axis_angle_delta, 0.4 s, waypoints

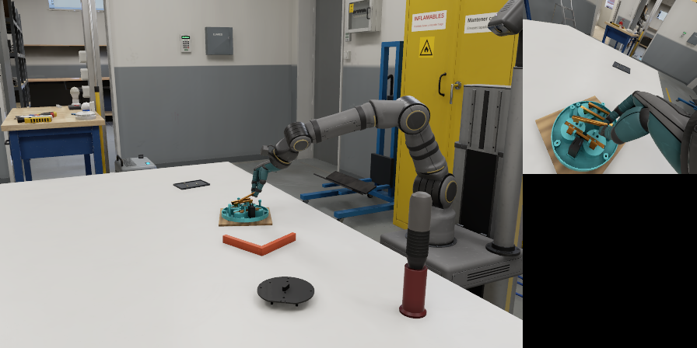R 568 -172 75, 38 4 -93, 2 -100 -3, 0, tips 12 32 104, 14 45 106, 6 37 54. Base. Camera 1077 1048 448, -39 -89 -23, -92 40 -1

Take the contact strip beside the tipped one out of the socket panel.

position: -1.7 -0.3 1.9; thumb: 0.2 0.6 -0.2; index: 0.1 -0.7 -0.2; middle: 0.0 0.0 0.0
base: 0.0 0.0 0.0
